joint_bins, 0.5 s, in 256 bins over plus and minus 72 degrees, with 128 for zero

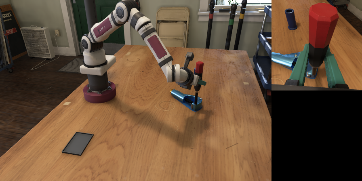R joints 27 52 85 44 83 22, 502 -19 142, 36 79 -50, 91 -42 0, 28. Camera 508 -885 581, -29 82 -49, 95 30 -5

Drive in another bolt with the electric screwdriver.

128 128 128 128 128 128 0
